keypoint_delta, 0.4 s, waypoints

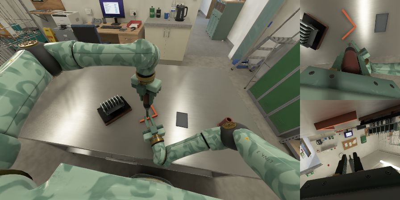R -12 509 293, -33 0 94, -94 0 -33, 20. L -15 353 297, 0 100 0, 87 0 -50, 37. Base. Head 10 50. Camera 624, 0 77 64, 100 0 0

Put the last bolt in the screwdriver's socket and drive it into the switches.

R502500497 L500487500491500505509500495
